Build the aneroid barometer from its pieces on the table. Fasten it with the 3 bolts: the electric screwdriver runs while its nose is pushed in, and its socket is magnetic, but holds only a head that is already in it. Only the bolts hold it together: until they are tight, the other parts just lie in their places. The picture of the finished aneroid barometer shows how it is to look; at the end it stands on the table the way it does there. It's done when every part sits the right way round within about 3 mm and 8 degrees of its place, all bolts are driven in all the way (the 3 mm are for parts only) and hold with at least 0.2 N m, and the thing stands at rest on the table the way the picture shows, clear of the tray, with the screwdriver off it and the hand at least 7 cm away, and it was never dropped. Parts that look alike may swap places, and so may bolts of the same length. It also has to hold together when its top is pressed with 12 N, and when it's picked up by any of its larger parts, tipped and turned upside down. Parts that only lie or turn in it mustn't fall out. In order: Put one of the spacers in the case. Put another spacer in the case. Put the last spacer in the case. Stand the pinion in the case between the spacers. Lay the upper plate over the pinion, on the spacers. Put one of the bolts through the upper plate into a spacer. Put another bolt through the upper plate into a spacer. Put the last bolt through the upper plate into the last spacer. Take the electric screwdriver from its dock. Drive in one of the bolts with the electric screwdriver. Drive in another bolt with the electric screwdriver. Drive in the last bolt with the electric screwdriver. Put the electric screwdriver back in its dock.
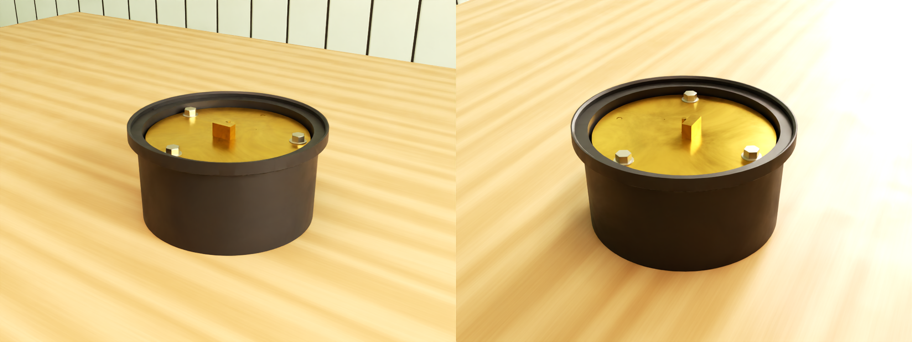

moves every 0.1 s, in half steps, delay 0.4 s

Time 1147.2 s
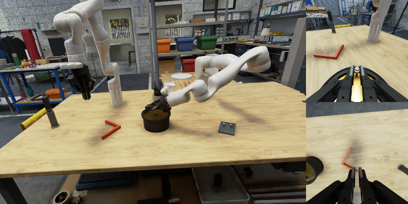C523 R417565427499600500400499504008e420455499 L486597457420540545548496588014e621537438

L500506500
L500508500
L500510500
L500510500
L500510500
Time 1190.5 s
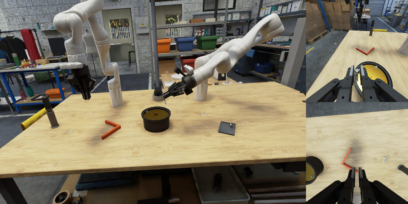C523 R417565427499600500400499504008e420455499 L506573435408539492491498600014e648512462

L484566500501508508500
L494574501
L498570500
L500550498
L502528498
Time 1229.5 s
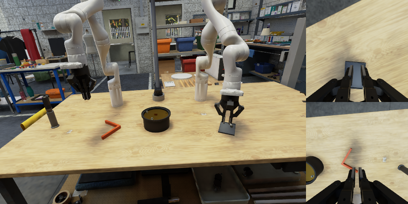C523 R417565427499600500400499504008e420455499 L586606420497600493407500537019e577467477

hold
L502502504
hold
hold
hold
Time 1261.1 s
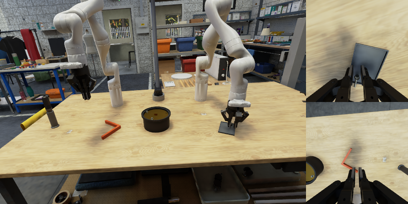C523 R417565427499600500400499504008e420455499 L598619430502600504403501526018e579474468

L527476565494522503500
L525484566494522503500
L517492546496514502500
L509496523498506500500
L503500510500502500500
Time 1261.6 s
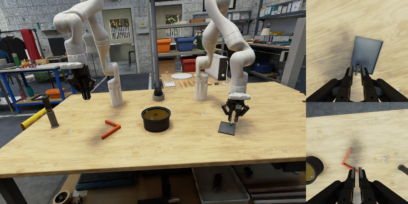C523 R417565427499600500400499504008e420455499 L600613435502600502405501531018e582468475

hold
hold
hold
hold
hold
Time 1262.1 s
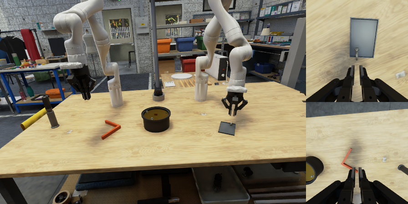C523 R417565427499600500400499504008e420455499 L604610446500600499409501542012e588463483

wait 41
L500502500
L500508500
L500520500
L500532500
L500542500500502500500
L500540500
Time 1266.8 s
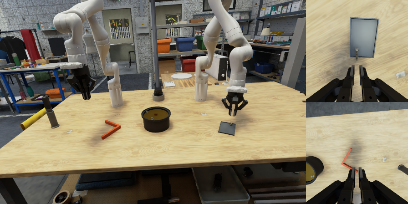C523 R417565427499600500400499504008e420455499 L604611446500600499409501542012e588463483

L502528500
L500516500
L500510500
hold
hold
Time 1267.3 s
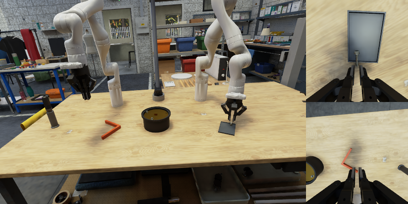C523 R417565427499600500400499504008e420455499 L604620445501600500410501543012e590468475

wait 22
L500500500500500500488
hold
hold
hold
hold
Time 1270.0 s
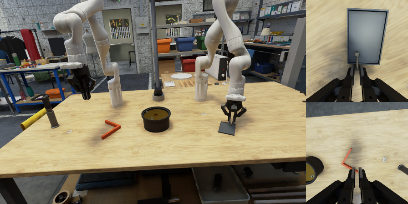C523 R417565427499600500400499504008e420455499 L604621445500600499410501543012e591469474

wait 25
L500498500
L500492500
L500484500
L498478500
L494476501500504500500
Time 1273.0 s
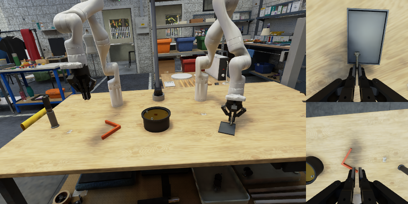C523 R417565427499600500400499504008e420455499 L604621445500600499410501543005e591469474

L486476500500508500500
L470480499500518500500
L454486499500528500500
L442492500500534500500
L440498500500536500500
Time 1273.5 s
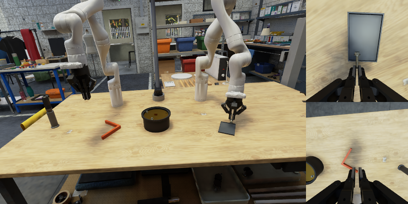C523 R417565427499600500400499504008e420455499 L603616446500600499410501544005e589465479

L437500499500538500500
L438504501502538500500
L438508501500536500500e467504495
L438512501500536500500
L438514501500536500500
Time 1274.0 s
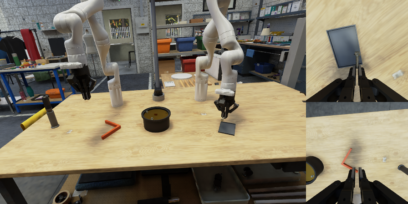C523 R417565427499600500400499504008e420455499 L590614446500600499426501567005e583464482

L442518500500536500500
L454520501500530502500
L468522499500520502500
L484518498500510500500
L492510499
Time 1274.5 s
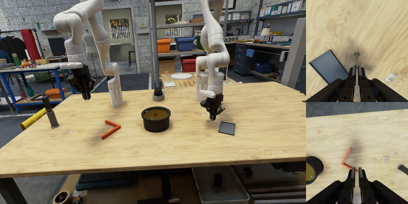C523 R417565427499600500400499504008e420455499 L573617446500600499453501588005e575466479

L498504500
hold
hold
hold
hold
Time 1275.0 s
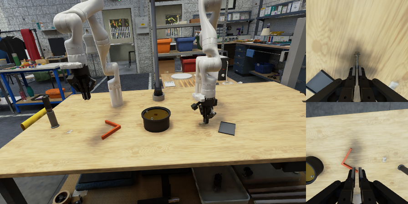C523 R417565427499600500400499504008e420455499 L568621446500600500464501593005e572468476

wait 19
L500502500
L500504500
L500506500500502500500
L500506500
L500506500
hold
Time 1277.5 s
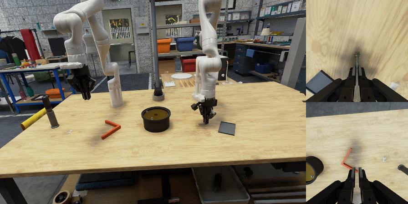C523 R417565427499600500400499504008e420455499 L568621446500600500464500593005e573469476

hold
hold
hold
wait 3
L500502500500500500514
L500502500500500500508
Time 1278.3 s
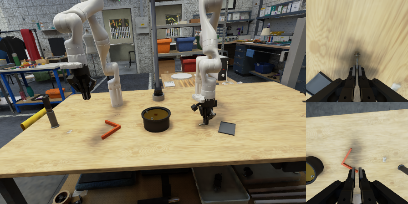C523 R417565427499600500400499504008e420455499 L568622446500600499465501594005e573469475

hold
hold
hold
hold
hold
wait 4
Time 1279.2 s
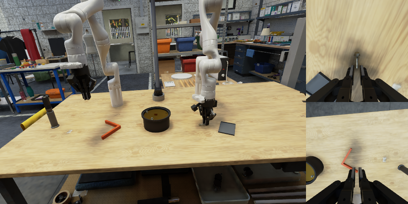C523 R417565427499600500400499504008e420455499 L568623446500600499465501594014e573469475

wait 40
L500498500
L500494500
L500486500
L500480500
L496474498500500498500
L485468494502500496500
L468466487503500492504
L450468481506502485500
L444474482506502481500
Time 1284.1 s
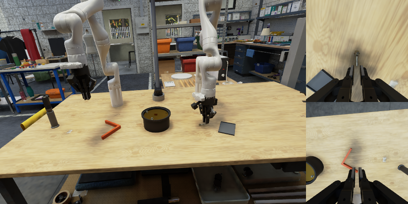C523 R417565427499600500400499504008e420455499 L567619446500600499465501594014e573467478

L458484486504502485500
L479496492503500490500
L492500497
hold
hold
